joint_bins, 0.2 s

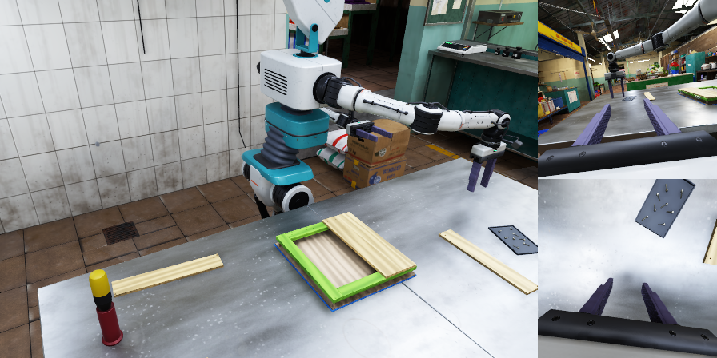R joints 76 70 -81 62 87 -84 83, 464 -592 847, 0 -1 -100, -100 3 0, 65. L joints 45 25 -81 90 -12 28 -119, 389 -165 903, 0 -100 5, -100 0 1, 76. Torso joints 338. Base. Camera -873 -1298 1555, 46 75 -47, 86 -51 2

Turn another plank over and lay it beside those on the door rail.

128 134 129 132 129 127 126 166 128 128 128 128 128 128 128 151 128 128 128 128
